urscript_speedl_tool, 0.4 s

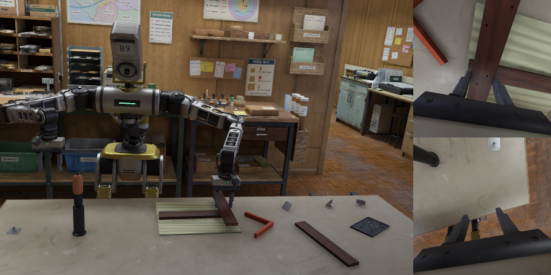R -575 573 1425, 0 100 1, -100 0 -8, 61. L 115 701 1457, -1 100 0, -98 -1 -18, 47. Base. Camera 1515, 2 28 96, 100 -6 0

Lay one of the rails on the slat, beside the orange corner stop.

speedl(in_tool([0.000, 0.000, 0.000, 0.00, 0.00, 0.00]), a=5) # right
rq_move(115) # right
speedl(in_tool([0.012, -0.024, 0.040, 0.00, 0.00, 0.00]), a=5) # left
rq_move(169) # left
set_base([0.000, 0.000, 0.000])
